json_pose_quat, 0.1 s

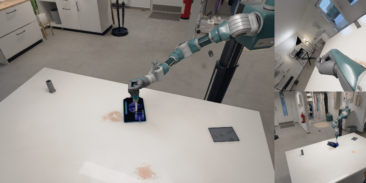R 219 -793 275, 91 -41 -9, -41 -91 -1, 0, tips 35 65 102, 20 40 65, 5 37 68, -9 30 66, -21 29 65. Base. Camera 874 -910 886, -73 16 -66, 21 98 0
{"arm": {"position": [0.219, -0.793, 0.275], "rotation": [0.139, 0.722, -0.158, 0.659], "gripper": 0.000, "thumb": [0.035, 0.065, 0.102], "index": [0.020, 0.040, 0.065], "middle": [0.005, 0.037, 0.068], "ring": [-0.009, 0.030, 0.066], "little": [-0.021, 0.029, 0.065]}, "base": [0.000, 0.000, 0.000]}

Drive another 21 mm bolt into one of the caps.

{"arm": {"position": [0.219, -0.794, 0.277], "rotation": [0.139, 0.723, -0.159, 0.658], "thumb": [0.034, 0.065, 0.102], "index": [0.019, 0.046, 0.058], "middle": [0.005, 0.042, 0.055], "ring": [-0.010, 0.041, 0.052], "little": [-0.022, 0.041, 0.047]}}
